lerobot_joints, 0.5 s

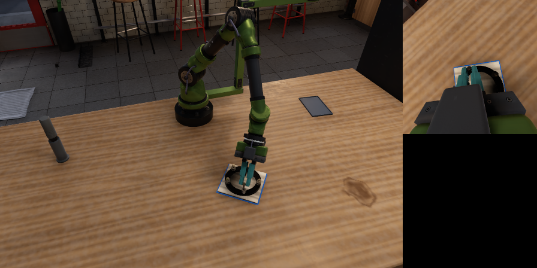R joints -47 35 -32 115 -56 23 99, 468 53 58, 51 -37 -78, -59 -81 -1, 11. Camera 1023 -227 782, -74 19 -65, 26 96 -2
{"j1.pos": -46.6, "j2.pos": 34.9, "j3.pos": -31.7, "j4.pos": 114.8, "j5.pos": -55.7, "j6.pos": 22.9, "j7.pos": 99.5, "grip.pos": 11}

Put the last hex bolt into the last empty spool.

{"j1.pos": -46.8, "j2.pos": 35.6, "j3.pos": -31.8, "j4.pos": 114.5, "j5.pos": -55.6, "j6.pos": 22.8, "j7.pos": 100.1, "grip.pos": 8}
